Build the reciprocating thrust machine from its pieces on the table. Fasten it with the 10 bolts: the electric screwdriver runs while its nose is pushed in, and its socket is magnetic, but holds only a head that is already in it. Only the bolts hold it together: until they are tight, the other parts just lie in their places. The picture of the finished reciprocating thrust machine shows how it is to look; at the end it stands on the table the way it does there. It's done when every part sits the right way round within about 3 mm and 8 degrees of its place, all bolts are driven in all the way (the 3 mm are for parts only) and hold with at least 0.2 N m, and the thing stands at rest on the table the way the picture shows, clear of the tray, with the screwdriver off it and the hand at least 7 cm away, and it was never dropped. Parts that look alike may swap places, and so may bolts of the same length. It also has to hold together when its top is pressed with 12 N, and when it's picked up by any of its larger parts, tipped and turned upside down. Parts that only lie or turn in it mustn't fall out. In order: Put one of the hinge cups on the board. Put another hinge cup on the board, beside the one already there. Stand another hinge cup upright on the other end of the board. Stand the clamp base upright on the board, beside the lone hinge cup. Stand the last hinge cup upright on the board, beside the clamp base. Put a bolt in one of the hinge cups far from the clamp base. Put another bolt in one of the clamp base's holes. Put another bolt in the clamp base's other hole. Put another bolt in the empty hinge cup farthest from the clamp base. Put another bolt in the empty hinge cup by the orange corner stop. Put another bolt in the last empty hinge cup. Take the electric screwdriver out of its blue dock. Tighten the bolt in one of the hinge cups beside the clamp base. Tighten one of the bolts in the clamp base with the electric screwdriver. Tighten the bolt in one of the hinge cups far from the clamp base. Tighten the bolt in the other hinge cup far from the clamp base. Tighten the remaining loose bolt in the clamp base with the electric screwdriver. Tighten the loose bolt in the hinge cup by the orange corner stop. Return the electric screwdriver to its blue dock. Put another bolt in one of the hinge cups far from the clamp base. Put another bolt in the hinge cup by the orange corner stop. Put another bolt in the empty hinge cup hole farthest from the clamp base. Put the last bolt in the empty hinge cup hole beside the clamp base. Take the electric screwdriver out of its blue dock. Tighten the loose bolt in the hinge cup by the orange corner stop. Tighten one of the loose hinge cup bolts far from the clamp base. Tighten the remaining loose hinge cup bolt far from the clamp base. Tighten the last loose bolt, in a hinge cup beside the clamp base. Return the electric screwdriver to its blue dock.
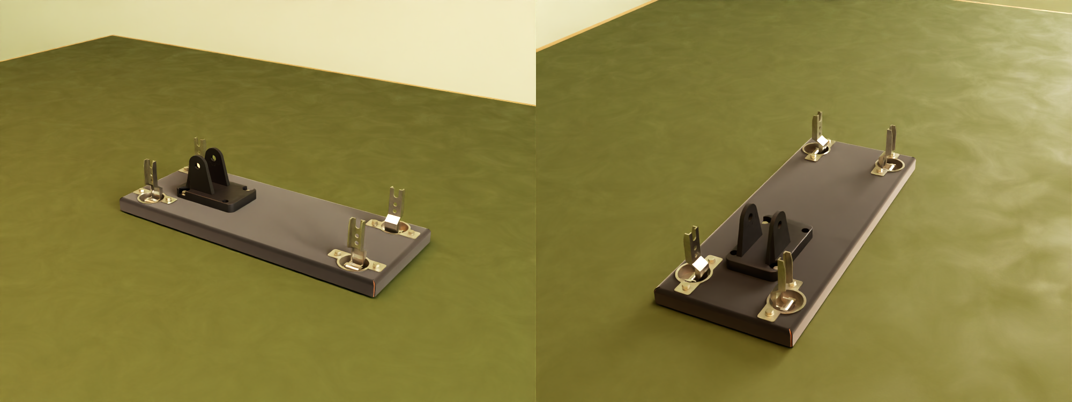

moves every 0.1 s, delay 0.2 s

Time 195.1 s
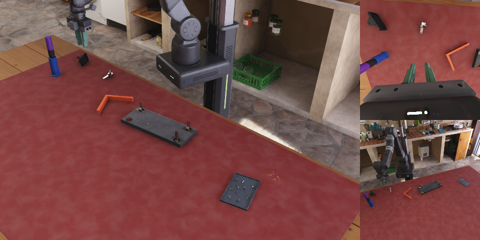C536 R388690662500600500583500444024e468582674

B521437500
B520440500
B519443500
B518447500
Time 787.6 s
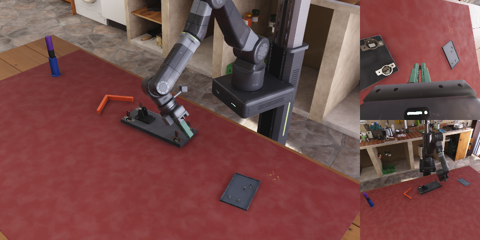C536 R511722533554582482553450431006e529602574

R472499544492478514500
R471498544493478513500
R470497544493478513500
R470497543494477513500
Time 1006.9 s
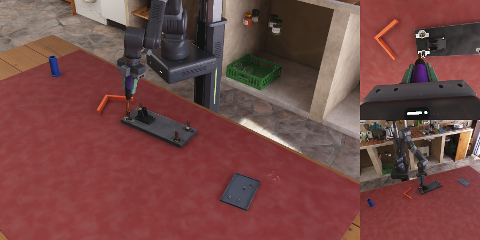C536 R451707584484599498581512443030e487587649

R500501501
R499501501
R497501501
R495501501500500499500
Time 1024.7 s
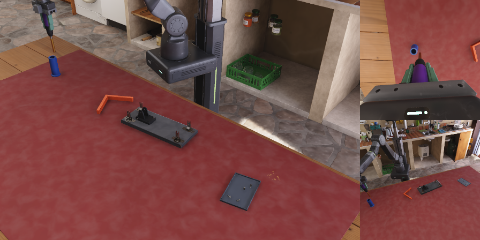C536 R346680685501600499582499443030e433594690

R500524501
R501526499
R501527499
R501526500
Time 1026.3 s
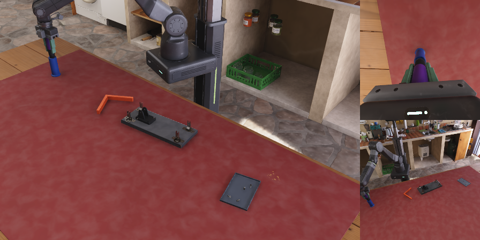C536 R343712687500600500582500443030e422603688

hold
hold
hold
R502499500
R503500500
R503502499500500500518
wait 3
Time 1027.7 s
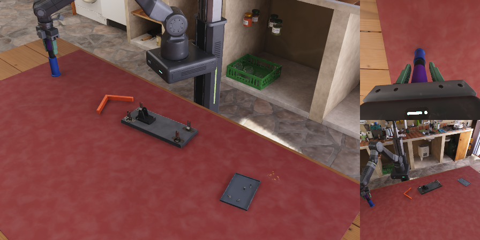C536 R344712687499600499582500443048e422603688

R501478500
R501471500
R501467500
R501467500
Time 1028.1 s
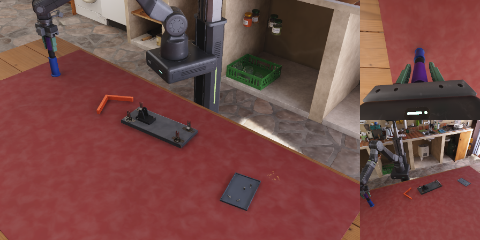C536 R343707687499600499582500443048e424601688

R500469500
R500473500
R501481500
R502488499
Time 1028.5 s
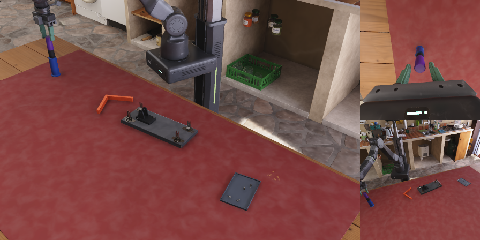C536 R343692687499600499582500443048e429596690

R502495499
R501498500
hold
hold
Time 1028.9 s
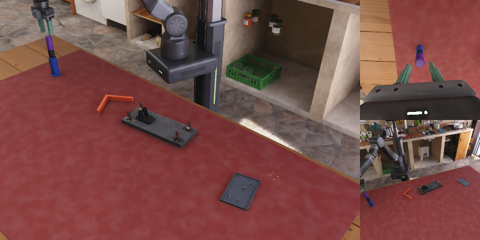C536 R343687686499600499582500443048e430595690

hold
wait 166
R501497500
R501493500
R501487500
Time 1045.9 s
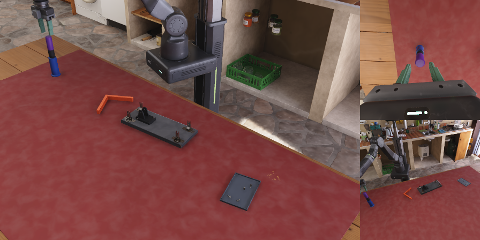C536 R343687687500600499582500443048e430595690

R502481500
R502479500
R501483500
R501489500
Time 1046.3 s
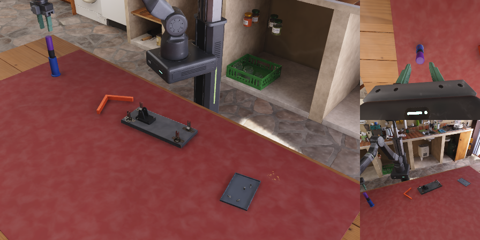C536 R343681687499600499582500443048e432594690

hold
R501498500
hold
hold
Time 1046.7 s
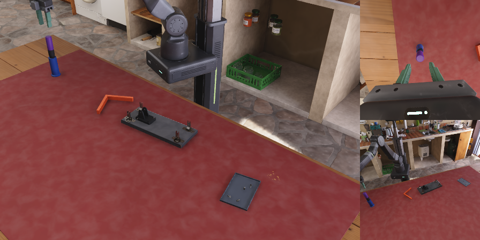C536 R343677687500600499582500443048e433593690

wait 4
B499502500
B498507500
B496513500
B494519500
B491524500
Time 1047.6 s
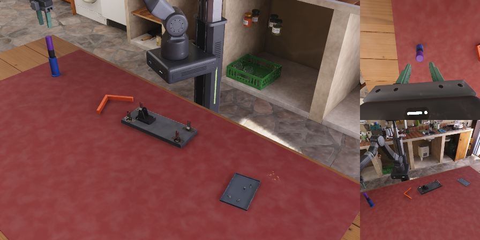C536 R345677686500600499582500443048e435593688

R502499499 B490529500
B488535500
B487540500
B485544500
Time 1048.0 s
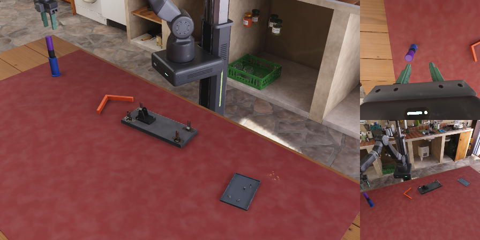C536 R352677679500600499582500443048e442593682

B483548500
B482552499
B481556499
B480559500
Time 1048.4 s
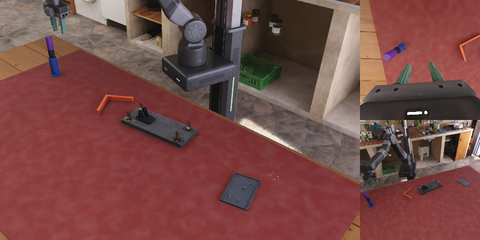C536 R367677665500600499582500443048e457593669

B479562500
B478564500
B478565500
B477567500
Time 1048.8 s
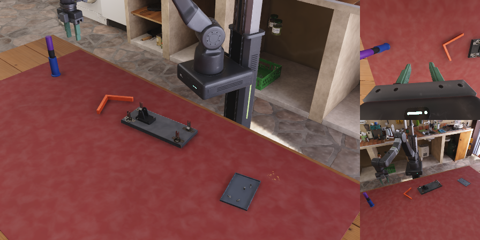C536 R391677645500600499582500443048e483593646

B477568500
B477569500
B477568500
B477568499
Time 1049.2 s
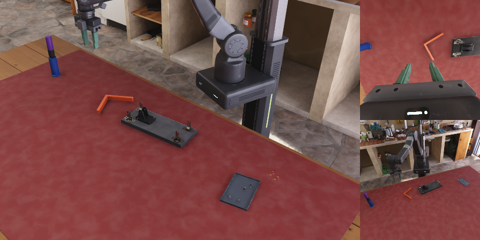C536 R414677623500600499582500443048e507593624

B477567499
B478565500
B478562500
B479560500
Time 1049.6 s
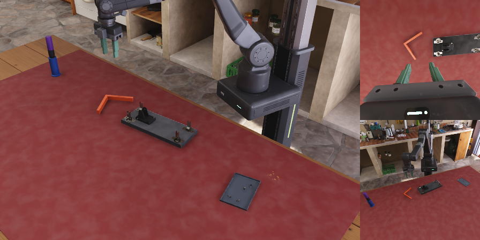C536 R438677602500600500582500443048e530593604

B480558500
B482555500
B483551500
B484546500
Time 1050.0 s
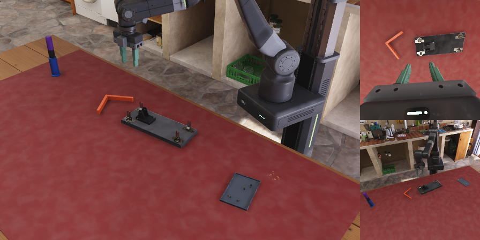C536 R456677586499600500582500443048e546593590

B486541500
B488537500
B489533500
B490527500
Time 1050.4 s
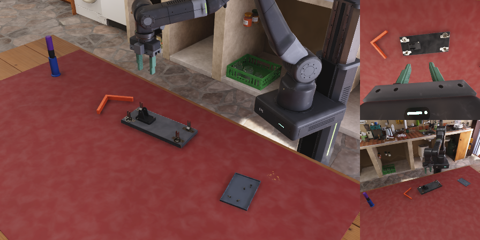C536 R473677571499600500582500443048e562593575

B492521500
B495516500
B497511499
hold
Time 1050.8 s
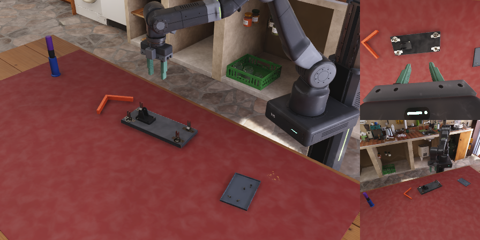C536 R483677563499600500582500443048e572593566

hold
hold
hold
hold
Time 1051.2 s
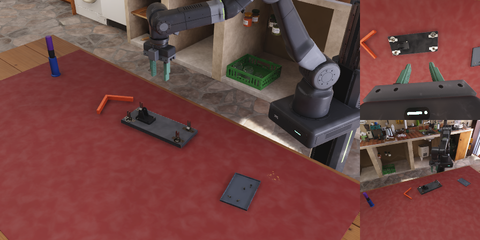C536 R484677561500600500582500443048e574593564

hold
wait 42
R504501496501499501500
R507504492502497502497
R512507485504494503507
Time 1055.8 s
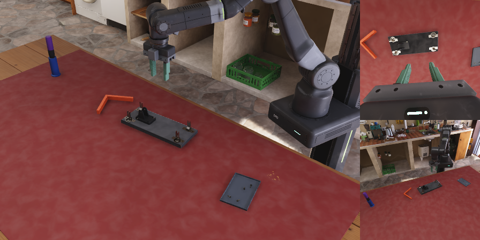C536 R485678561499600500582500443048e574593564

R516511479505491504504
R522515471507488505500
R525517467509486506504
R527518464510485506500
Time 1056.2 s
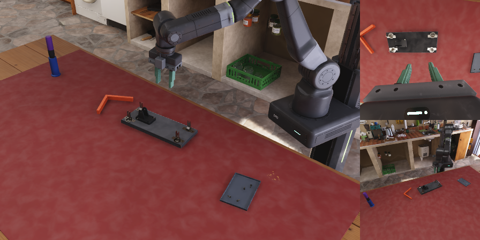C536 R490682553494600506588508452045e578591561

R527519463510486506497
R527518463510486505500
R528518463511485505497
R527519463512486504500
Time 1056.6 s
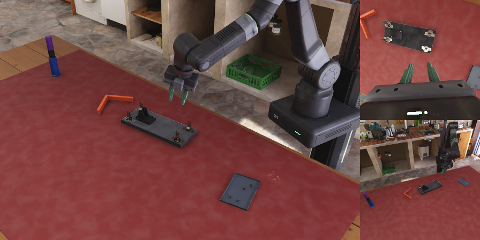C536 R501690537483597519594522475036e587588552

R527519464512486503497
R527519464512486503500
R527519465512487503497
R527520464513487502500
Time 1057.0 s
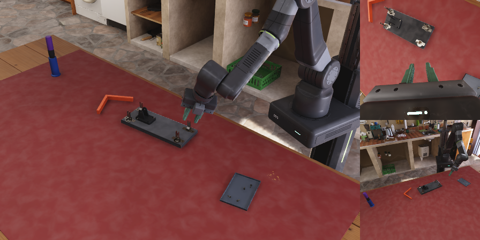C536 R513699520472591531596529501030e592589540

R527519464513487502497
R527519464514488501500
R527519464514488501497
R527519463514488501500
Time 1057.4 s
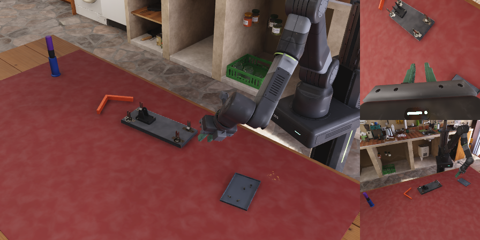C536 R526709502461581544591528529024e597598521

R527518463514489500497
R527518464515490499500
R527518465516490499497
R527518466515490499500
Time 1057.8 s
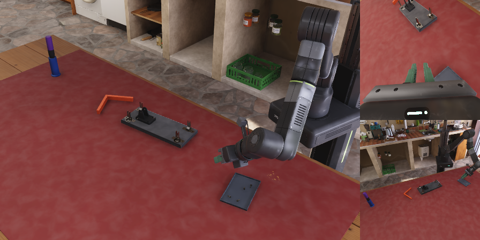C536 R538717485452569554584519550018e603610504

R525519467514491499500
R521520472513493499500
R516522478510495499500
R510521486506496499500
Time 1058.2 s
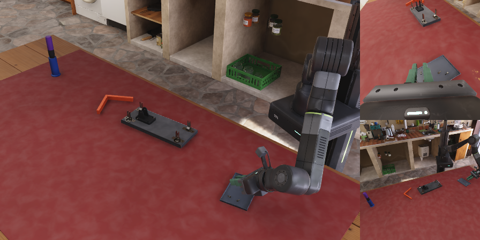C536 R549726470445557561577505564015e610626489

R506518493504498500503
R503513497
R500509499
R499504501
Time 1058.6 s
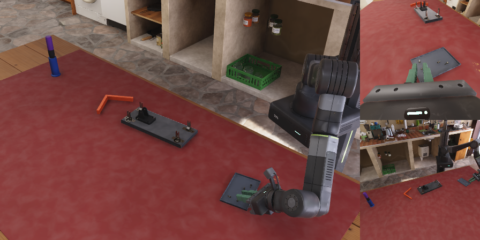C536 R552734466444553563575500567015e612634484

R500501502500500500495
hold
hold
R500499501499500500505
hold
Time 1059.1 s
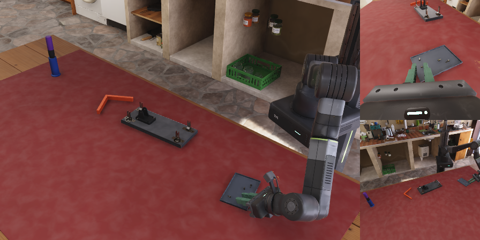C536 R552736465444553564575500566018e612637483

hold
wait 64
R500500502500499500500
R498501504
R495502506
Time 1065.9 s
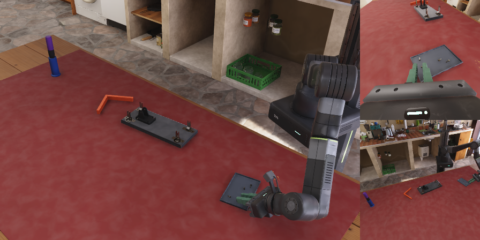C536 R552736465444553563575500566013e612636483

R491503509500499500500
R489504512
R490504512500499500500
R491504510500499500500
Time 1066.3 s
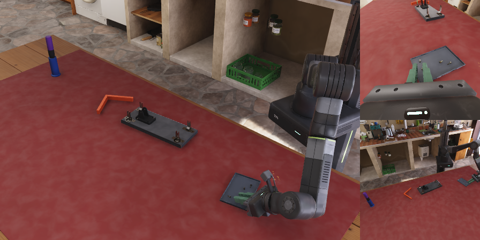C536 R549737468443553562574500568013e609636484

R494505508
R495505507
R496505505
R496504504
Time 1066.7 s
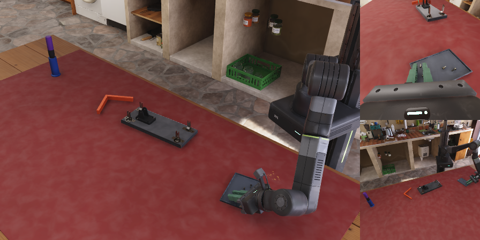C536 R545739472442553562573500568013e607636484

R498502504
R499501503
hold
hold
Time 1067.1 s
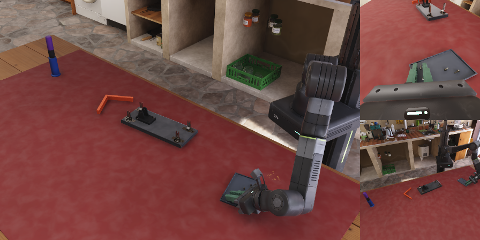C536 R544741473442553562573500568013e605637484

R500501502
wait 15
R500501502499500499487
hold
hold
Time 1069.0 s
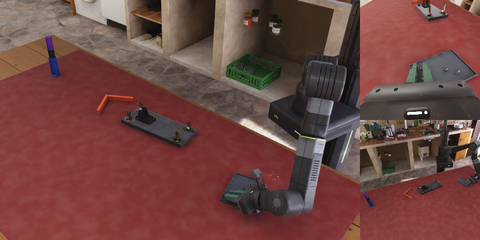C536 R543741474442553562573500568013e605637484

R501501501
hold
hold
hold
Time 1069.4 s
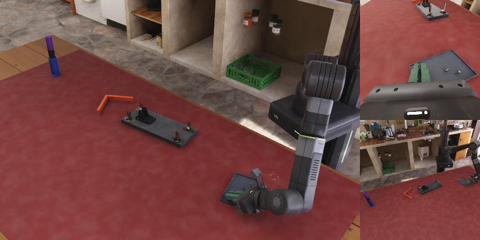C536 R543741474442553562573500569006e605637485

R502500501
R502498500
R504493498
R507488495
R507488495
R505490496
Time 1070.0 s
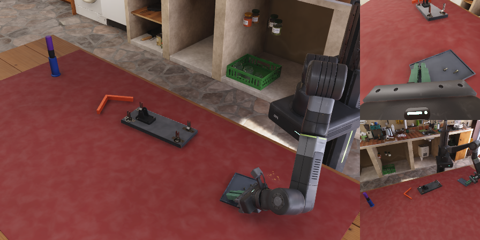C536 R544739473442554562573500568006e606636485

R503494497
hold
hold
hold
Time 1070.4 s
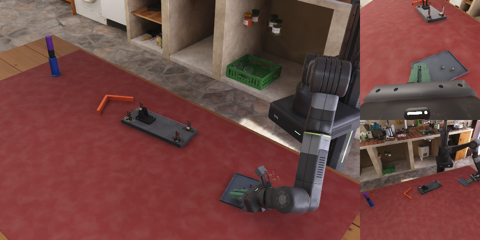C536 R546736470442554562573500568006e608634485

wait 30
R500498501
R501494501
R501490502
R499485504
R496481507499500499500
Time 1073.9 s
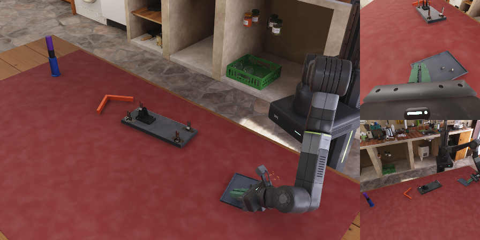C536 R546735471442554562573500568006e608633485

R492480512496500497500
R486482519494500496500
R480487527492501494500
R477492533490501492500
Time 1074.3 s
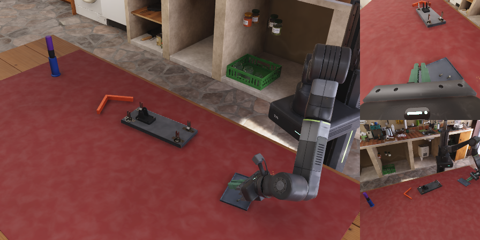C536 R544727474444558559573501569006e607626490

R475495537489501491500
R473496538489501491500
R472497537489502491500
R472497537488502491500
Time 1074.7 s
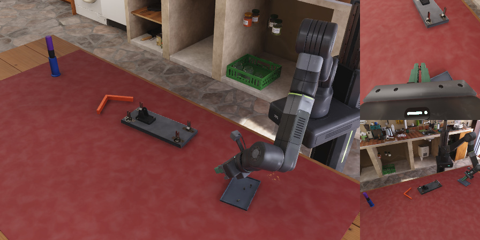C536 R533724489452572550574502567006e599613502

R473496537488501491500
R473495537489501491500
R473496537489502491500
R472496537489502491500
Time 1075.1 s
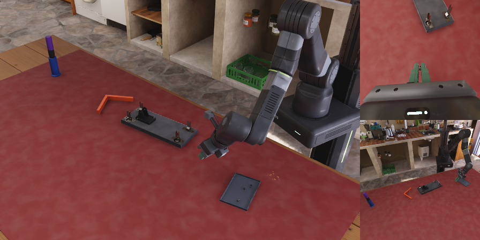C536 R521723505465586537576503565006e590604518

R472495537489501490500
R473495537489501490500
R473495536489502491500
R473495536489502491500
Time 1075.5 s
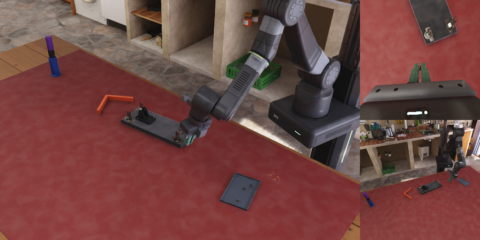C536 R508721521479595522578503563006e581600532

R474496536490502490500
R476499533491502491500
R480503527492501493500
R484508521493501494500
